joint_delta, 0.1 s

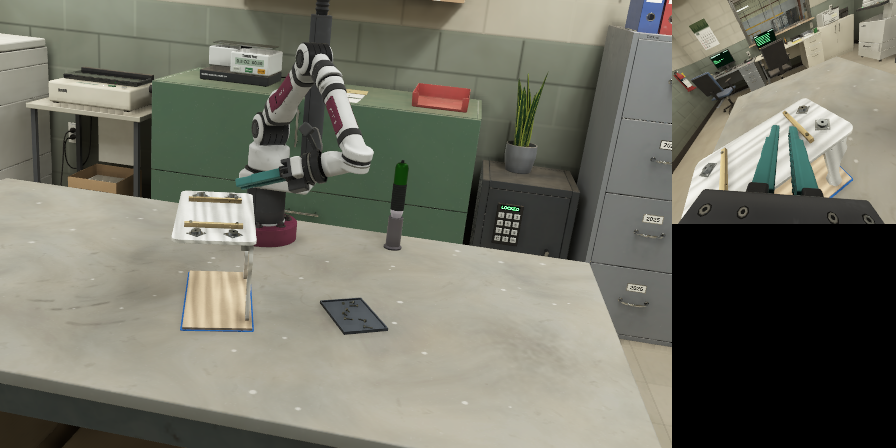R joints -37 42 89 -94 127 -56, 363 48 246, 0 -94 -35, -89 16 -42, 13. Camera 1778 473 669, -94 -15 -32, -19 98 9

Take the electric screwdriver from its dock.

R449500480516499589500
